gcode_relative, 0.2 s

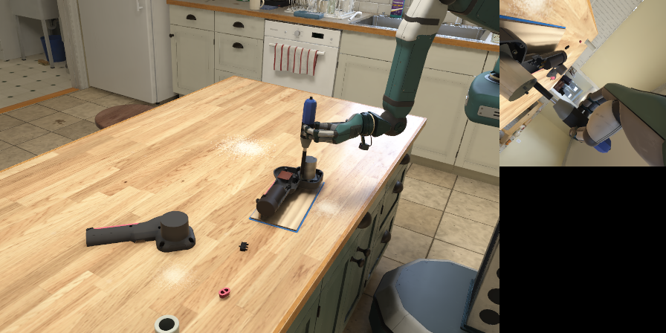R 493 415 198, 98 17 0, -17 98 1, 26, tips 15 26 124, 24 67 125, 6 67 125. Base. Camera 85 1429 653, 44 -76 -47, -85 -52 4

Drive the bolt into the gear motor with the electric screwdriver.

G91 G1 X0.0 Y0.0 Z0.0 A0.0 B0.0 C0.0 S11.2
